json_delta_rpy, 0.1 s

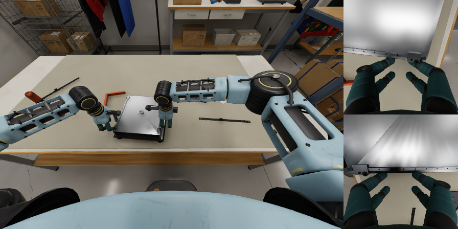R 448 24 76, 10 -1 -100, 99 -5 10, 49, tips 18 -35 131, 19 31 131, -19 32 131, -19 -32 131. L 428 313 76, 11 2 -99, -99 2 -11, 26, tips 17 23 130, 19 -19 129, -19 -20 130, -19 19 130. Base. Head 0 55. Camera 124 -1 594, 57 0 -82, 0 -100 0

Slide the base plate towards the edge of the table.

{"right": {"position": {"x": -0.3, "y": -1.5, "z": -0.1}, "grip": 0.53}, "left": {"position": {"x": 0.4, "y": 1.8, "z": 0.3}, "grip": 0.27, "middle": {"middle_x": 0.0, "middle_y": -1.1, "middle_z": -0.3}, "ring": {"ring_x": 0.0, "ring_y": 1.4, "ring_z": 0.3}}}
